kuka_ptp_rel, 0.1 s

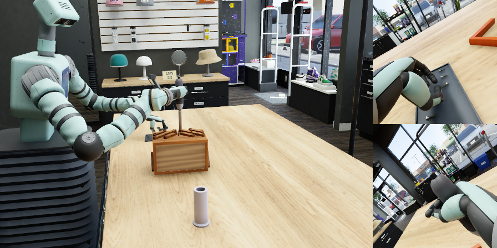R joints 37 49 -21 113 68 -28 94, 558 -104 296, 13 99 -4, 99 -13 1, 0, tips 11 45 98, 17 27 97, 5 35 64. L joints 23 47 -31 114 39 -62 78, 504 188 19, 15 -34 -93, -99 -6 -13, 0, tips 14 -30 91, 16 -49 92, 5 -37 63. Torso joints 210. Base. Camera 354 -1507 543, 16 95 -27, 99 -17 -3

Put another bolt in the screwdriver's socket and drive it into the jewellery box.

L: GRIP(0.0)
